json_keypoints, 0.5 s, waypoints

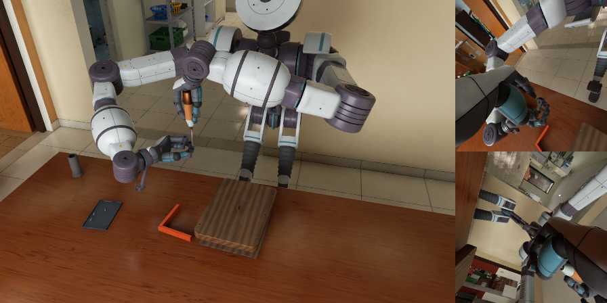R 522 -177 244, -35 94 -4, -93 -34 10, 0, tips 24 51 133, 28 66 135, 9 55 83. L 524 -181 378, 5 3 -100, 56 82 5, 25, tips 22 -34 153, 34 -79 154, 9 -79 154. Base. Camera 1537 259 971, -79 -24 -56, -28 96 -2
{"right": {"points": [564.0, -289.3, 248.8, 531.8, -173.5, 242.7, 513.1, -180.3, 244.7], "thumb": [24.3, 51.0, 132.7], "index": [27.6, 66.5, 135.2], "middle": [9.0, 54.9, 82.7]}, "left": {"points": [519.0, -185.2, 497.5, 537.1, -163.0, 378.8, 511.8, -200.0, 376.5], "thumb": [21.6, -34.0, 152.8], "index": [33.7, -79.4, 154.0], "middle": [8.9, -79.0, 153.9]}, "base": [0.0, 0.0, 0.000]}

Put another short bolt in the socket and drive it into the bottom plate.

{"right": {"points": [563.8, -289.2, 248.9, 531.5, -173.4, 242.8, 512.8, -180.2, 244.8], "thumb": [25.1, 52.9, 131.3], "index": [27.7, 64.7, 134.6], "middle": [9.0, 54.9, 82.8]}, "left": {"points": [518.3, -185.1, 484.9, 532.1, -169.0, 365.8, 515.3, -193.6, 364.3], "thumb": [23.9, -58.6, 145.8], "index": [31.2, -66.0, 149.7], "middle": [9.2, -69.6, 150.2]}}
